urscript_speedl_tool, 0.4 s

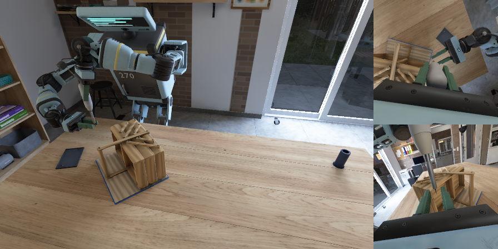R -447 519 806, 98 3 -21, -21 0 -98, 26. L -442 370 798, -20 97 -14, -60 -1 80, 33. Base. Camera 1468, 0 54 84, 100 0 0

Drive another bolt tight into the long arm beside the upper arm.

speedl(in_tool([-0.004, -0.001, -0.049, 0.08, -0.11, -0.02]), a=5) # right
rq_move(195) # right
speedl(in_tool([-0.025, -0.081, -0.060, 0.00, 0.00, 0.00]), a=5) # left
rq_move(255) # left
set_base([0.000, 0.000, 0.000])
